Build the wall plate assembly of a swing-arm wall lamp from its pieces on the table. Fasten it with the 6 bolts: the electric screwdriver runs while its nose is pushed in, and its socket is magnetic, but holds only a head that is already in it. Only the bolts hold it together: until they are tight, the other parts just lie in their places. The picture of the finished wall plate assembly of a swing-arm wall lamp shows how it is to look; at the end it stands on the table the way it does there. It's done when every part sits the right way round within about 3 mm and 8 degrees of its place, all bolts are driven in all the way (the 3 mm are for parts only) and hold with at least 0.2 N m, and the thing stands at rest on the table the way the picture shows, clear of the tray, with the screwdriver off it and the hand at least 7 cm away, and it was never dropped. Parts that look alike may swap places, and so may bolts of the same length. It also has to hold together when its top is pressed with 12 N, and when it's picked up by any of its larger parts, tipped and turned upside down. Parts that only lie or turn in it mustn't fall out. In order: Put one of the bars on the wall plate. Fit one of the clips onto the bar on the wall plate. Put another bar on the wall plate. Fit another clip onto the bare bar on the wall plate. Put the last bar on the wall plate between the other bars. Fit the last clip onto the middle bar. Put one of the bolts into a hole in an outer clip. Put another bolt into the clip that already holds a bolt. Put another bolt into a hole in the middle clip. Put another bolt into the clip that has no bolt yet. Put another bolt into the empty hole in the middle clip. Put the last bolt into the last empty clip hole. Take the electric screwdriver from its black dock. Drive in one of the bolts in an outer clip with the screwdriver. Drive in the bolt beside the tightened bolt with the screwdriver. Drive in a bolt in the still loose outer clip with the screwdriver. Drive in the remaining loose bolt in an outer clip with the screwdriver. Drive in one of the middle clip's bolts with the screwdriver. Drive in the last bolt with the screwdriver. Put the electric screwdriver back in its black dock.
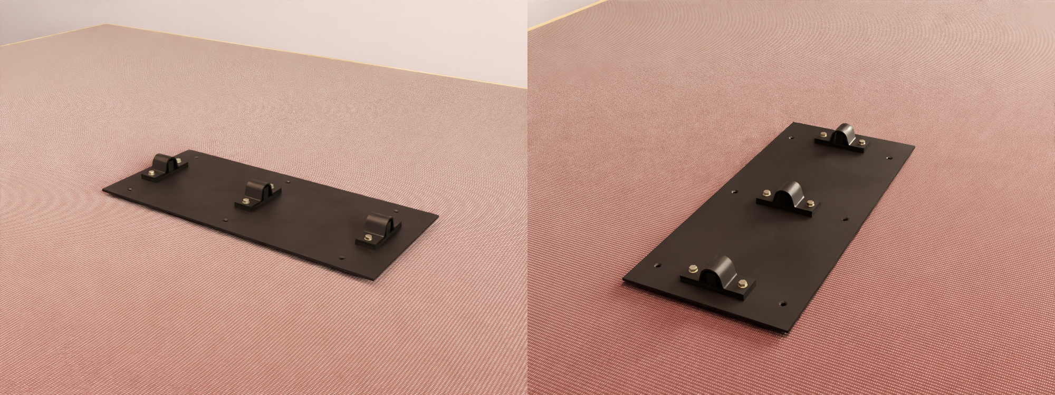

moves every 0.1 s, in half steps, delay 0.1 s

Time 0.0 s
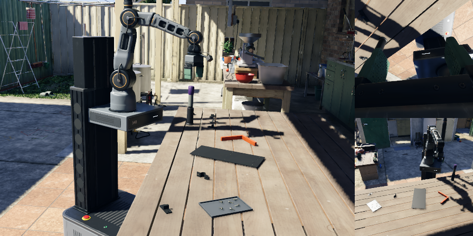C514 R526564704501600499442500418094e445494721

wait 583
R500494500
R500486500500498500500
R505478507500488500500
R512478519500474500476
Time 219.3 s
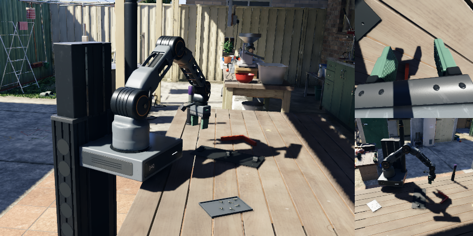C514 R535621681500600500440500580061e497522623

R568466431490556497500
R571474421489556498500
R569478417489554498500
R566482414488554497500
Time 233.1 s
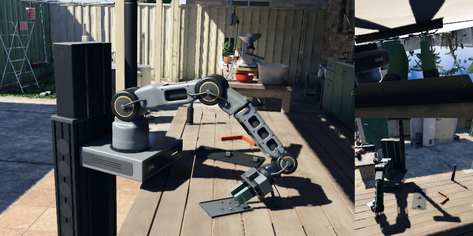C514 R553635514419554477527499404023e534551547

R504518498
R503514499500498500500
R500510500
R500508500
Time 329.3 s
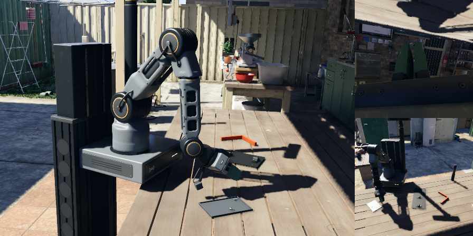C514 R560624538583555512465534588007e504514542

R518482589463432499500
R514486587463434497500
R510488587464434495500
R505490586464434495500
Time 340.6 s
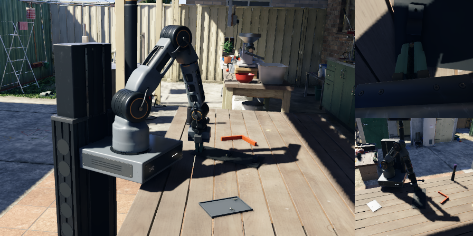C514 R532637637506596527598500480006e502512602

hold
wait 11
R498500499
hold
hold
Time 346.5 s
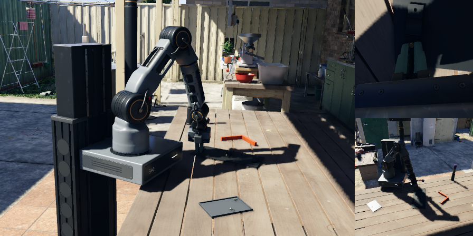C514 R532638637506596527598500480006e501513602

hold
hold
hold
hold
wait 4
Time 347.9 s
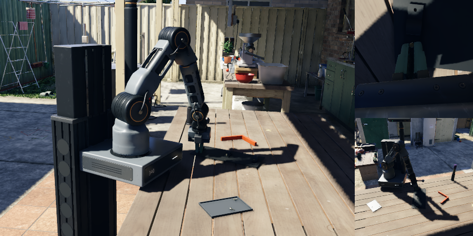C514 R532638637506596527598500480006e501513601

hold
R500500500
hold
hold
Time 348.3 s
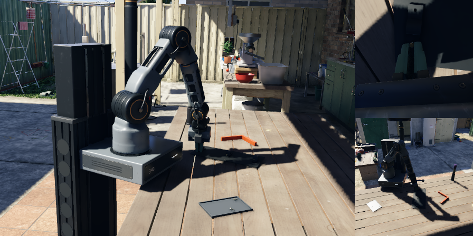C514 R532637637506596527598500480006e501512602

hold
hold
hold
hold
hold
hold
hold
hold
R498500499
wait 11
R501502498
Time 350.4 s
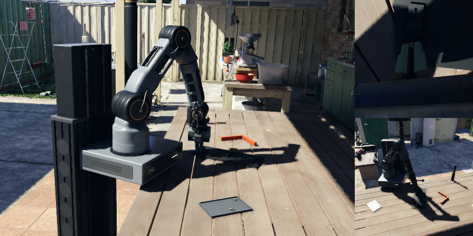C514 R532637637506596527598500480006e501512601

R501506498
R500510500e500510500
R500510500
hold
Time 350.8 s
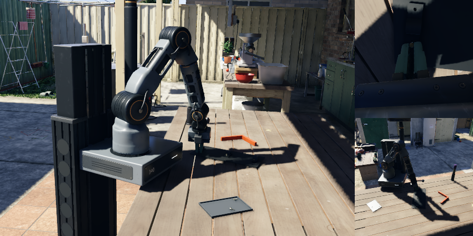C514 R532638637506596527598500480006e501513602

hold
hold
hold
hold
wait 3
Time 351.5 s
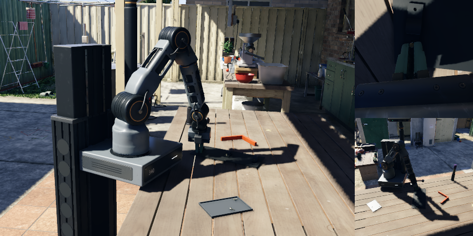C514 R532638637506596527598500480006e501513601

hold
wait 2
R498506499
R498502499
R498494499e501492503
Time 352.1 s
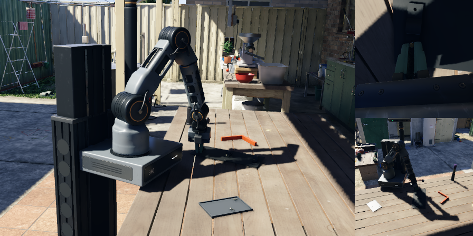C514 R532638637506596527598500480006e501513601

R498492499
hold
hold
hold
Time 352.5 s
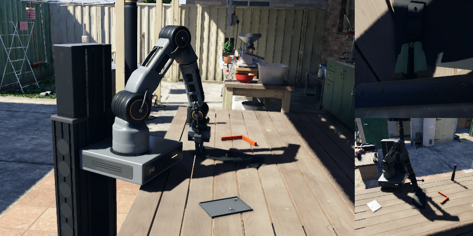C514 R532637637506596527598500480006e501512601

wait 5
R500494500
R502486501
R502472501500502500500
R503454502
R501462503499502497500
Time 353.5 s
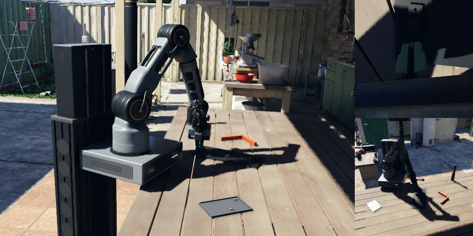C514 R533634637506596527598500479006e499510600

R500492500
R498510499
R500506500
hold
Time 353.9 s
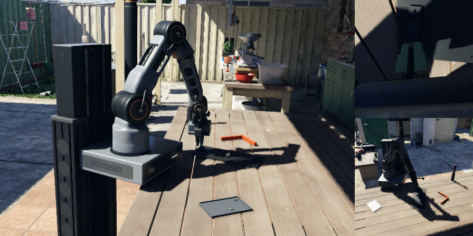C514 R533630638507596527598498479006e496508598

hold
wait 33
R500502500
R500512500
R498524499501500503500
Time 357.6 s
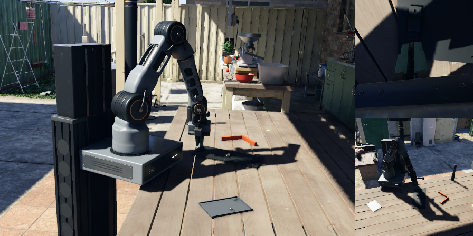C514 R533630638507596527598498479006e496508598

R498528499
R501524498499500502500
R501516498
R500512500
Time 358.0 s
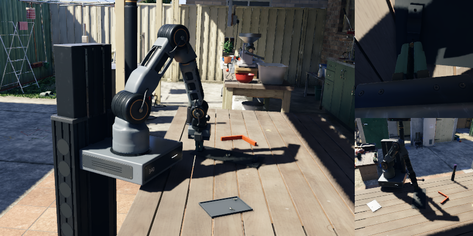C514 R532636638506596526598500479006e500511601

hold
hold
hold
hold
hold
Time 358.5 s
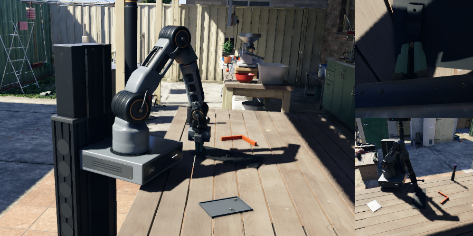C514 R532637638506596526598500479006e501512602

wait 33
R498502499
R497502501
hold
hold
hold
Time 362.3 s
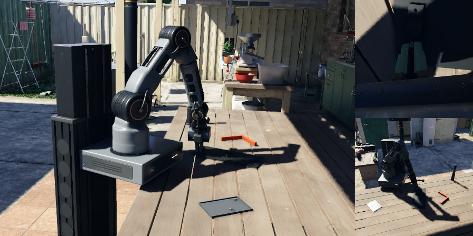C514 R532637638506596526598500479006e501512602

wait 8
R500504500
R500510500
hold
hold
hold
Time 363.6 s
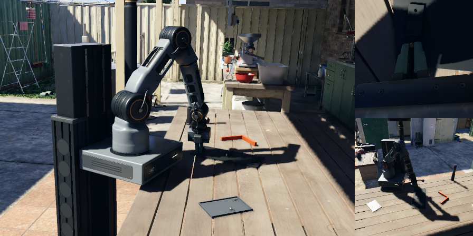C514 R532638638506596527598500479006e502513602

hold
hold
hold
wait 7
R498500499
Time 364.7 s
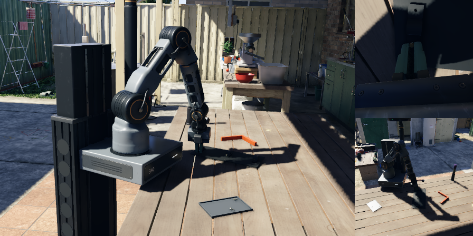C514 R532638638506596527598500479006e501513602

R498496499e503494502
R500494500
hold
hold
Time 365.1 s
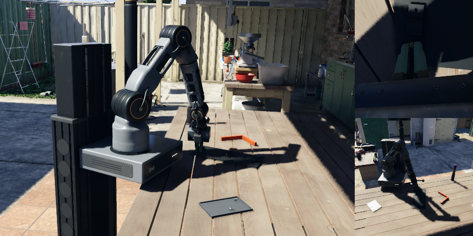C514 R532637638506596526598500479006e502512602

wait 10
R501498498
R503498499
R503500499
R503500499
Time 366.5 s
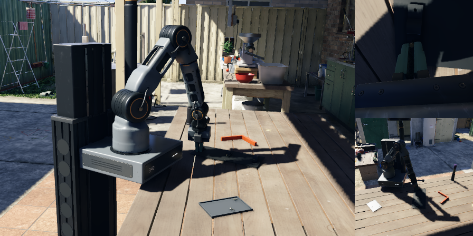C514 R532637638506596526598500479006e502512602

hold
hold
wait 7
R500502500
R500508500
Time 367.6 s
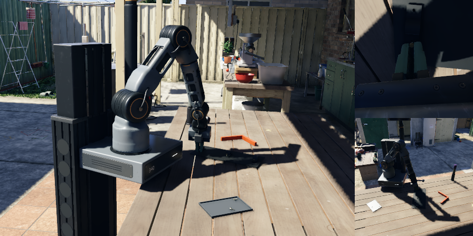C514 R533637637506596526598500479006e502512602

R500512500e502510501
R500508500
hold
hold
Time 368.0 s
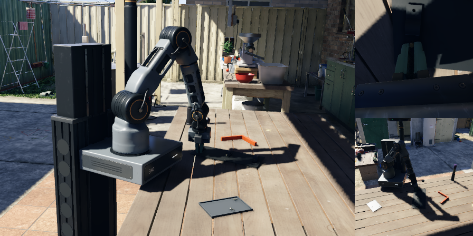C514 R533638638506596526598500479006e502513602

hold
hold
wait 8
R498500499
R498494499e502492501
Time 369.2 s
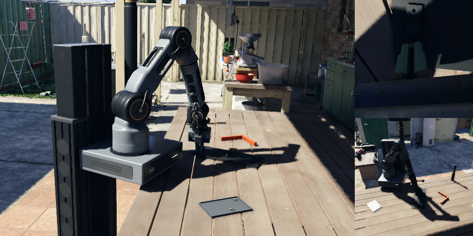C514 R533638637506596526598500479006e502513602

R500492500
hold
hold
R500500500
hold
